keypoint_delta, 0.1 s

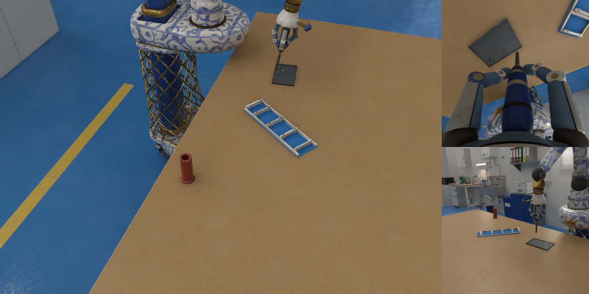R 233 891 1466, -15 99 -5, -94 -16 -29, 20, tips 0 -17 146, 22 10 146, -10 8 145. Base. Camera 1056, -1 71 71, 100 1 0

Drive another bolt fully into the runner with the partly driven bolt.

R498503528518499517528508514t502526484i460481470m532485472 B500500500
